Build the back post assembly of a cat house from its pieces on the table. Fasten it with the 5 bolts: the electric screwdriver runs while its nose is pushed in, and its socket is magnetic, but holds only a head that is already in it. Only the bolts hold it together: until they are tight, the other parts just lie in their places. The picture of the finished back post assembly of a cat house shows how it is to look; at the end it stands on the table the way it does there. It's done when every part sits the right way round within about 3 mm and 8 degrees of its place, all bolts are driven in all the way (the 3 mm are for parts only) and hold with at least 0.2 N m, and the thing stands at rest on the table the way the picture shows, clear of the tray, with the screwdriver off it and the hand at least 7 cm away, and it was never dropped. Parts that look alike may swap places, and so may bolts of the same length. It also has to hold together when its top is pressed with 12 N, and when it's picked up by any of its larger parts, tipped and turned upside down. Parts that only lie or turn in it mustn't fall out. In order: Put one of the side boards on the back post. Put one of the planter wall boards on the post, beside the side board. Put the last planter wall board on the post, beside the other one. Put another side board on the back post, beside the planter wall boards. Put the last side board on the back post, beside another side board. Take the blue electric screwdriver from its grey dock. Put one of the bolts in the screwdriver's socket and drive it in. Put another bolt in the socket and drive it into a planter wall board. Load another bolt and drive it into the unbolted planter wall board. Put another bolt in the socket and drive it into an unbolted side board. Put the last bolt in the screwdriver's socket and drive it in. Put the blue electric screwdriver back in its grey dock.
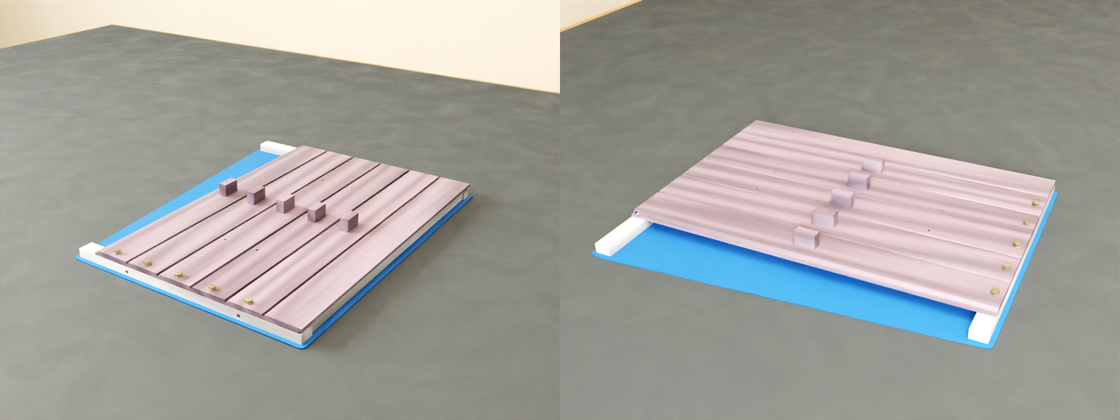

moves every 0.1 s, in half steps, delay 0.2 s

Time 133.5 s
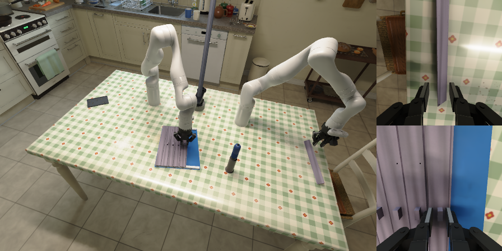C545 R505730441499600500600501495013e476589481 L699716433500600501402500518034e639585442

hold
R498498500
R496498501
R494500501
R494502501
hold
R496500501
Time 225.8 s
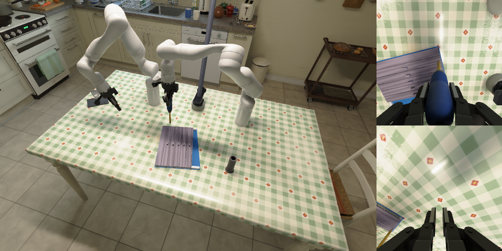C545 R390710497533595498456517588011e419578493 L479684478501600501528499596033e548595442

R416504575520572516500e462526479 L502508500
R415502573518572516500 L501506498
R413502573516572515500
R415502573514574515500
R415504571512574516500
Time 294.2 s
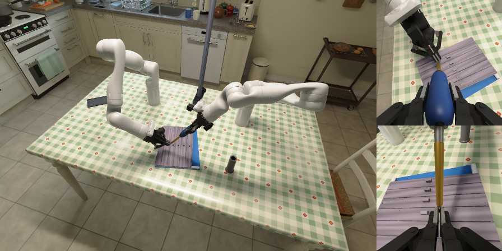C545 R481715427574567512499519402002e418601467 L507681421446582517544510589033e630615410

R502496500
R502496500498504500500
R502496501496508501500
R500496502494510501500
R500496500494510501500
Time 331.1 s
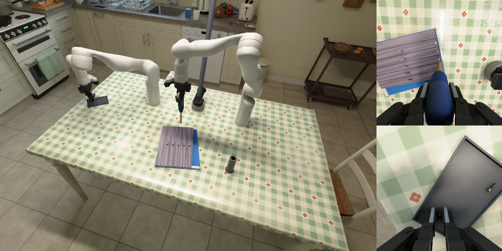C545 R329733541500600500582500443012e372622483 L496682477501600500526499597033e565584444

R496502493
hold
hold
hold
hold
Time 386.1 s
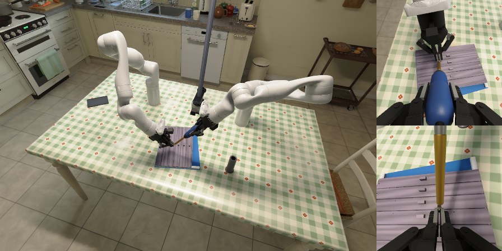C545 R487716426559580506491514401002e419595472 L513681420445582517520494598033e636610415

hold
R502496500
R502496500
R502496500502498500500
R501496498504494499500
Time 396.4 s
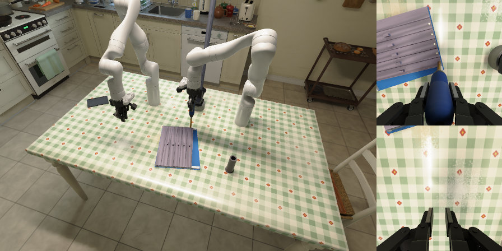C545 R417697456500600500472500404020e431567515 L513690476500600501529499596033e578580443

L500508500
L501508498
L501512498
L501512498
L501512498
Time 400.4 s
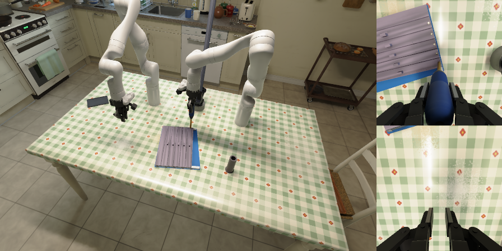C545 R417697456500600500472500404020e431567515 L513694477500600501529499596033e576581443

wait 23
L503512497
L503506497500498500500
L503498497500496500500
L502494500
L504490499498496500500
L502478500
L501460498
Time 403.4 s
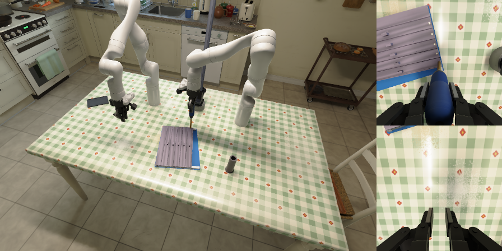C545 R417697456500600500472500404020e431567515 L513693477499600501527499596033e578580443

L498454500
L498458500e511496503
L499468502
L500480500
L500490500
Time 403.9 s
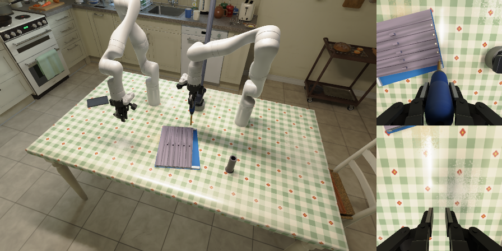C545 R417697456500600500472500404020e431567515 L513683477500600500526500597033e582577446

hold
L500498500
hold
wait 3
L500498500502500500500
hold
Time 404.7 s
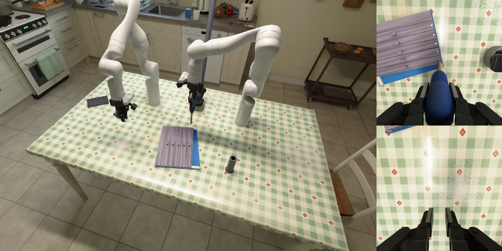C545 R417697456500600500472500404020e431567515 L513682476500600500526500597033e582577446

hold
hold
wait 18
L504492493
L512482483
L524466465
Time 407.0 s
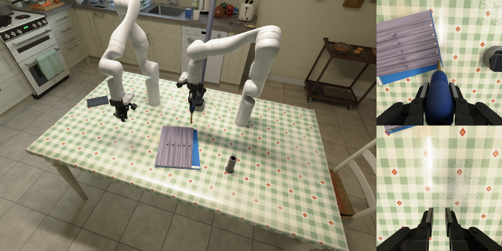C545 R417697456500600500472500404020e431567515 L514681476500600501526499597033e583577445

L535454452
L545442439
L549436432500502498500
L552434427e572498499
L553434423
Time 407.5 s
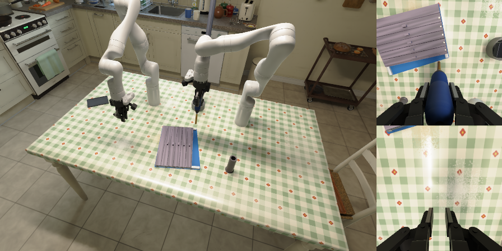C545 R417697456500600500472500404020e431567515 L523669463499600501527499596033e600574447

L555438422
L557444422
L560456419e554516485
L561468415
L564480410500500498500
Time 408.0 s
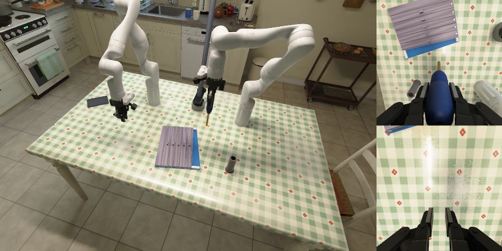C545 R417697456500600500472500404020e431567515 L537654443499600501527499596033e617576445

L564490410500502498500
L565496405
L566498407
L562500410e540534471
L556504418
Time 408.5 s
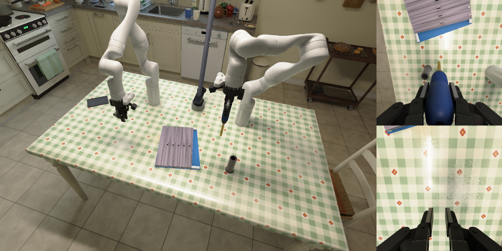C545 R417697456500600500472500404020e431567515 L554651419500600501528499596033e630583440

L547506431
L536508446500502500500
L524510465
L514514480
L508522490
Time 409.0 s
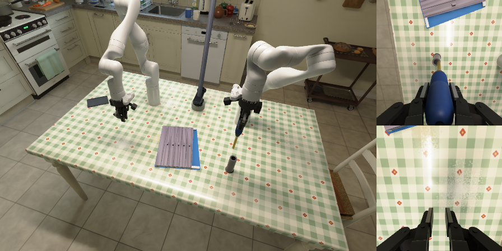C545 R417697456500600500472500404020e431567515 L566653403500600501529499596033e636589434

L508532492
L507548494
L501564498e516524480
L500576500
L500578502
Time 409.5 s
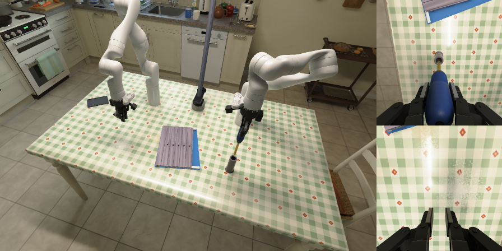C545 R417697456500600500472500404020e431567515 L567664401500600501529499596033e640593431

L500576502e513528478
L502572500
L500562500
L500550502
L500538502
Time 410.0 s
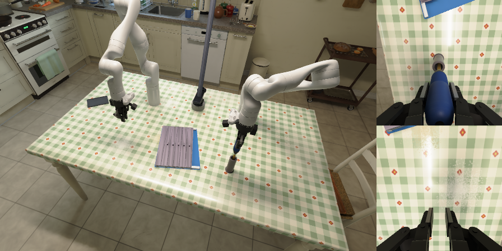C545 R417697456500600500472500404020e431567515 L568684401500600501529499596033e642601426

L500528500
L500522500e501514489
L500520500
L498516500
L498514500
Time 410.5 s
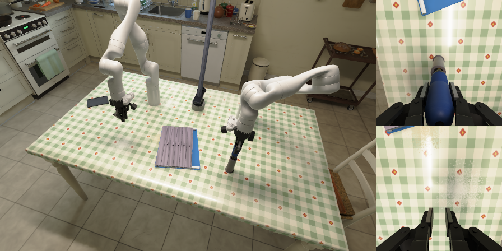C545 R417697456500600500472500404020e431567515 L568692401500600501529499596033e643604423

L500508500
hold
hold
hold
hold
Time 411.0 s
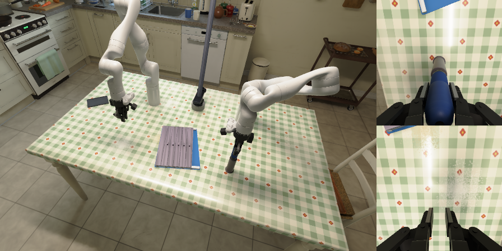C545 R417697456500600500472500404020e431567515 L567694401500600500529500596033e643605423

L500502502502500500519
hold
hold
hold
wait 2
L500496500
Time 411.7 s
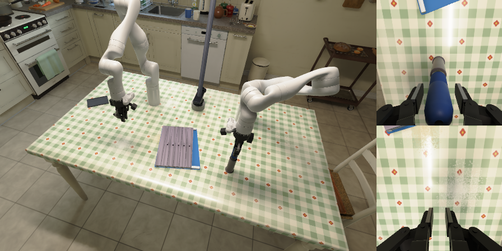C545 R417697456500600500472500404020e431567515 L567694401500600501529499596052e643605422

L502486500
L501470498
L500450498
L498432499e494474518
L498418500
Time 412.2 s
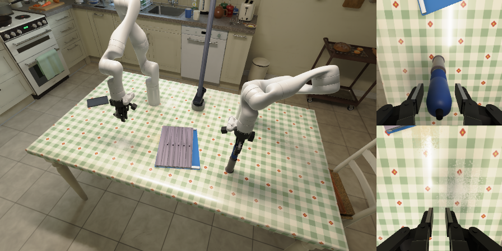C545 R417697456500600500472500404020e431567515 L568689401500600501529499596052e643602425

L500416502
L500420500e487472522
L502434500
L500446500
L499460502
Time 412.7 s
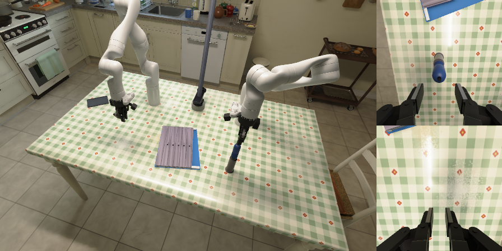C545 R417697456500600500472500404020e431567515 L568668401500600501529499596052e641595431

L500476500
L500488500
hold
L500498500
hold
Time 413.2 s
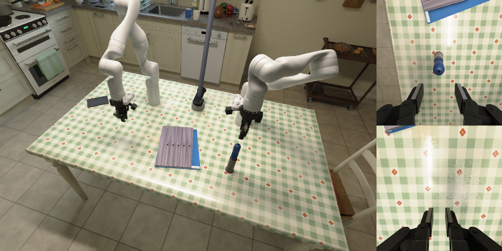C545 R417697456500600500472500404020e431567515 L567662401500600501529499596052e639592433

hold
hold
hold
hold
hold
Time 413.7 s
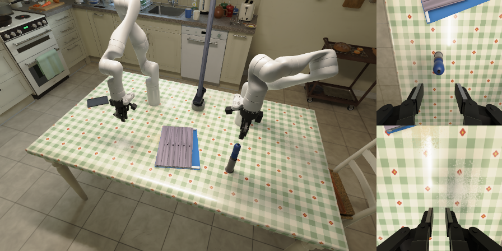C545 R417697456500600500472500404020e431567515 L567662401500600501529499596052e639592433

hold
hold
hold
hold
hold
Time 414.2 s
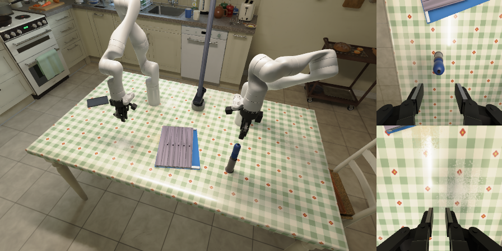C545 R417697456500600500472500404020e431567515 L567662401500600501529499596052e639592433

done
